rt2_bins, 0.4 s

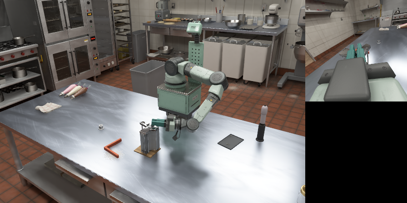R 455 100 190, 49 -87 8, -87 -49 2, 10. Camera 1507 891 947, -72 -54 -43, -59 81 -4

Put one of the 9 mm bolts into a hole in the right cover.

0 121 139 146 133 148 118 217
